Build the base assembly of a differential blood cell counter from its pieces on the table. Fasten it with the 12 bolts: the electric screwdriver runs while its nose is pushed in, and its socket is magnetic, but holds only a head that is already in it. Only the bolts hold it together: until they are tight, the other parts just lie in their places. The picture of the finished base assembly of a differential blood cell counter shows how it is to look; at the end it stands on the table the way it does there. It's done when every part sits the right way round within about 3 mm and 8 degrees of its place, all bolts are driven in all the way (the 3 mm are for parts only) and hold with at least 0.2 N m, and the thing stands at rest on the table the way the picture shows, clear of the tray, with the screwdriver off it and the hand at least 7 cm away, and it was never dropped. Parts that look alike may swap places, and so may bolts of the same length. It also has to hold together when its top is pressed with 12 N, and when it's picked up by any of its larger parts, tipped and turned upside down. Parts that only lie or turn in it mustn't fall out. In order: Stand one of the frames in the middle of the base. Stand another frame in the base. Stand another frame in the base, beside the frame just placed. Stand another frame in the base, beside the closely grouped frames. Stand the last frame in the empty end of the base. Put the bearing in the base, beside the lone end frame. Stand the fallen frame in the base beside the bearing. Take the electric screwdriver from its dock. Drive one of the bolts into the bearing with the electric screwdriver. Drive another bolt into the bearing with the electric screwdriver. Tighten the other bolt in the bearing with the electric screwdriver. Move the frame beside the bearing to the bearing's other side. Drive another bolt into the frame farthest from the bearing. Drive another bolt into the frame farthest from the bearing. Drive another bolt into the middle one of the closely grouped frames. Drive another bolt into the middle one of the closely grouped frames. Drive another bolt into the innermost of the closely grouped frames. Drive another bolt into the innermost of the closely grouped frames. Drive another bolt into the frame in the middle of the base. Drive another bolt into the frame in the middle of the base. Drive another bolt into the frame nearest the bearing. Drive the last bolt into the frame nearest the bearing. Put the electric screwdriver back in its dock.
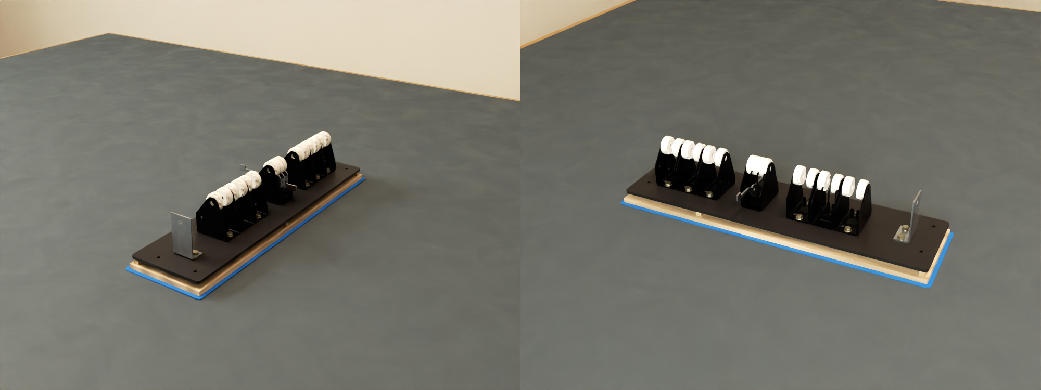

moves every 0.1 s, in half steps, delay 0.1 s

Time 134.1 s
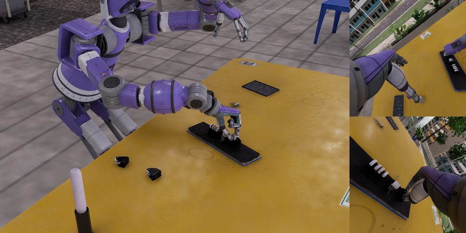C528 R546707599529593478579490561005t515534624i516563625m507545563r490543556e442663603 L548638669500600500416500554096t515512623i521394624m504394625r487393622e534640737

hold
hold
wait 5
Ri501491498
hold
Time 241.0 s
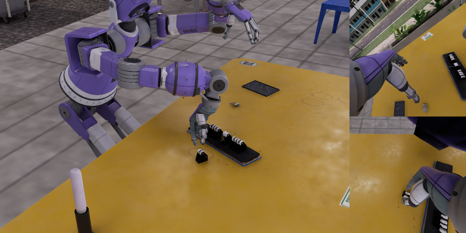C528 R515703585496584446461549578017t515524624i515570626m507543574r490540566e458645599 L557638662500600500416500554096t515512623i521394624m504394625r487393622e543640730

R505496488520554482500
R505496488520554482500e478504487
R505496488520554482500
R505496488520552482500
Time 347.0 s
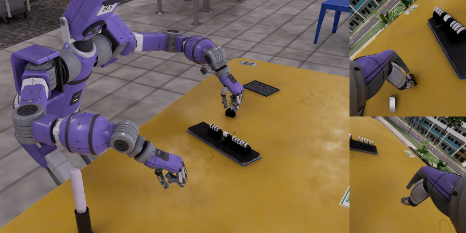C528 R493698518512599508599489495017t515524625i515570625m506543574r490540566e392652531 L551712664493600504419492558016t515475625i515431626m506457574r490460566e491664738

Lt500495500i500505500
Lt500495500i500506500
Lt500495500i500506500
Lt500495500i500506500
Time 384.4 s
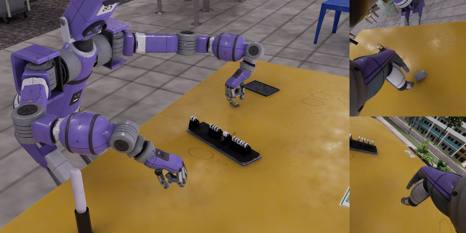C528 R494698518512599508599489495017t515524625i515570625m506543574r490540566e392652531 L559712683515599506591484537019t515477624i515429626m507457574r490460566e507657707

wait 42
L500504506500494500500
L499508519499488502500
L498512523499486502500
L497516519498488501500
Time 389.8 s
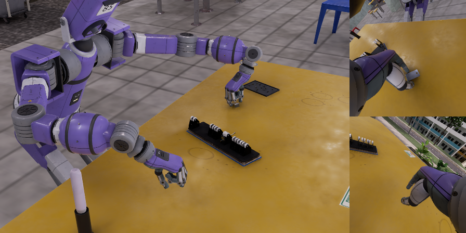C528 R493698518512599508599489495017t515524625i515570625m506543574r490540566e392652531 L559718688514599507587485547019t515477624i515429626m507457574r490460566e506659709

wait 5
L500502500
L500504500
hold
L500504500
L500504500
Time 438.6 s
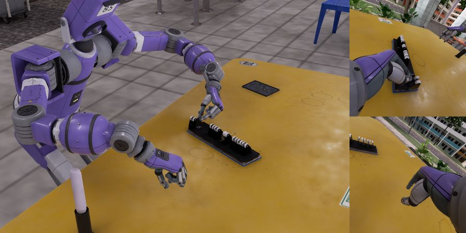C528 R493698518512599508599489495017t515524625i515570625m506543574r490540566e392652531 L519710639435561455436487575000t516459624i517447625m507455563r489457555e492664738

L501496502516502529500
L500496500516504527500
hold
hold
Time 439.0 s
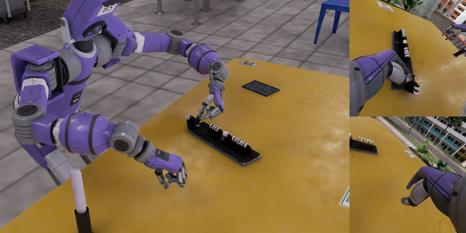C528 R494698518511599508599489494017t515524625i515570625m506543574r490540566e392652531 L519709639425553461441470574000t516459624i517447625m507455563r489457555e495665733

hold
Li501509497
hold
hold
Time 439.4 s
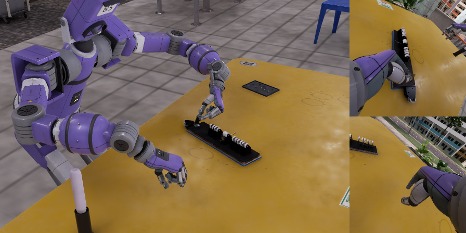C528 R494698518512599508599489495017t515524625i515570625m506543574r490540566e392652531 L519709639425553461440470574000t516458624i516447625m507455563r489457555e495665733

hold
Li502510496
L500502500
hold
L500504500
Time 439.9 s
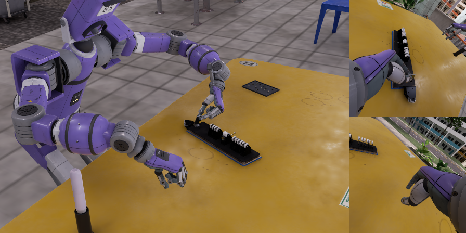C528 R494698518512599508599489495017t515524625i515570625m506543574r490540566e392652531 L519709639425553461440470574000t516459624i517447625m507455563r489457555e494665733

L500504500
L500506500
hold
L500504500
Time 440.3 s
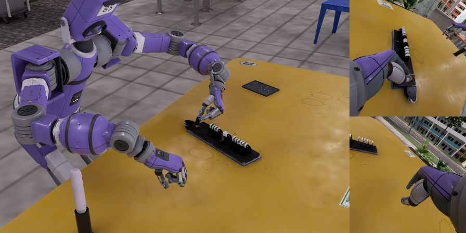C528 R493698518512599508599489495017t515524625i515570625m506543574r490540566e392652531 L519710639425553461440470574000t516459624i517447625m507455563r489457555e495665733

L500500500i501509497
hold
hold
hold
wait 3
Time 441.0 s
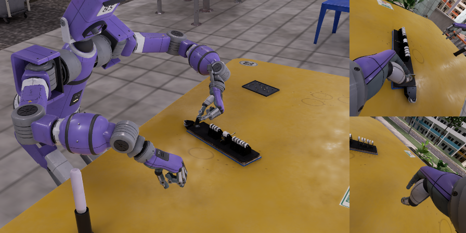C528 R493698518512599508599489494017t515524625i515570625m506543574r490540566e392652531 L519710639425553461440470575000t516459624i516447625m507455563r489457555e495665733

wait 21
Lt501493498i501506498
Lt500498500i500502500
Lt500501500i500499500
Lt500501500i500498500
Lt500502499i500498499
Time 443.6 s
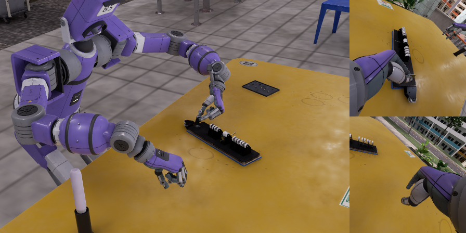C528 R493698518512599508599489495017t515524625i515570625m506543574r490540566e392652531 L519710640425553461440470575000t516460625i516446626m507455563r489457555e494665733

Lt500502500i499497500
Lt500504500i499496500
Lm500500502r500501502
Lt500503500i500497500m500503504r500502506
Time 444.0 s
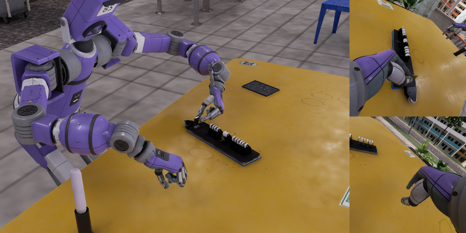C528 R493698518512599508599489495017t515524625i515570625m506543574r490540566e392652531 L519710640425553461440470574000t516463624i516443625m507455563r489457556e494665733

Lm500500505r501503506
Lm500502505r501502507
Lm499500507
Lr500500503
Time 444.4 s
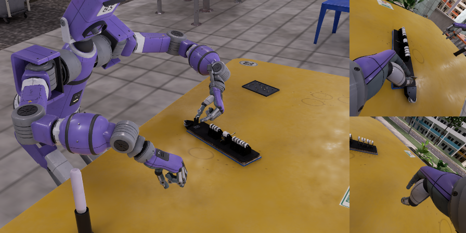C528 R494698518512599508599489495017t515524625i515570625m506543574r490540566e392652531 L519710639425553461440470574002t515465624i516441625m507457569r490460563e495665733

Lm500499504r500500502
hold
hold
hold
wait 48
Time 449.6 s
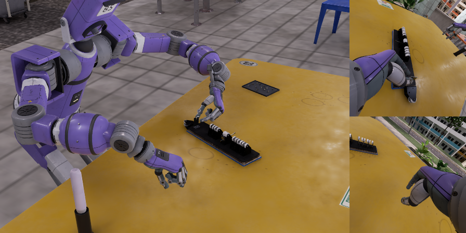C528 R494698518512599508599489495017t515524625i515570625m506543574r490540566e392652531 L519710639425553461440470574002t516465624i516440625m507456574r490460566e495665733

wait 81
L498500501498502494500
L496498501497504490500
L496498501494506487500
L496498501494506487500
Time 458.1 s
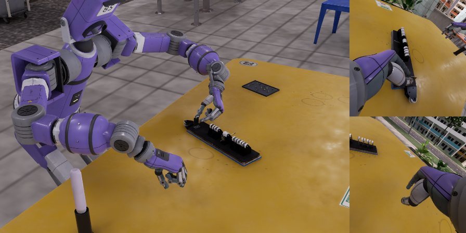C528 R493698518512599508599489495017t515524625i515570625m506543574r490540566e392652531 L519710640427556462441474576002t516465624i516440625m507456574r490460566e494665734

L494500500494506487500
L494500502494506487500
L496500501494504487500
L496498501494504487500
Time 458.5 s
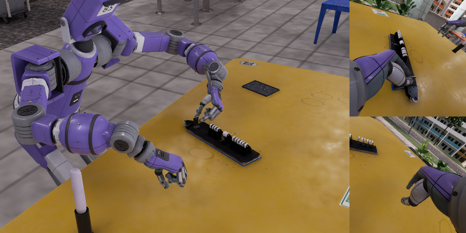C528 R494698518512599508599489495017t515524625i515570625m506543574r490540566e392652531 L518710640431562463442484580002t516465624i516440625m507456574r490460566e493665736

L496498501494506487500
L496498501494506487500
L496500501494506487500
L496500501494506487500
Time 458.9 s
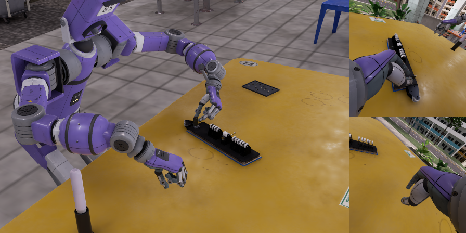C528 R494698518512599508599489495017t515524625i515570625m506543574r490540566e392652531 L517710640435566463444491582002t516465624i516440625m507456574r490460566e492664737

L494500502494506487500
L494498502495504489500
L498500501496502493500
hold
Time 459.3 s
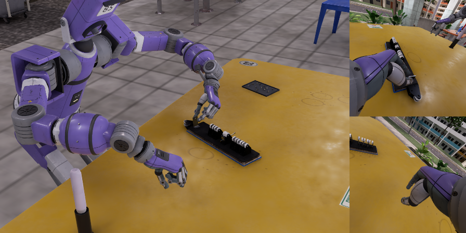C528 R493698518512599508599489495017t515524625i515570625m506543574r490540566e392652531 L516710640440570462446499584002t516465624i516440625m507456574r490460566e491664739

hold
hold
hold
hold
hold
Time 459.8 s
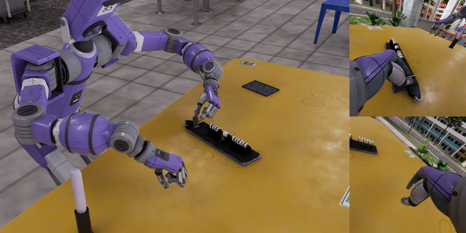C528 R493698518512599508599489495017t515524625i515570625m506543574r490540566e392652531 L517710640440570462446500584002t516465624i516440625m507456574r490460566e491664739

hold
hold
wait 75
L498500501t500495499i500505499r500500499
Lt500491497i501509497m500500497r500500497
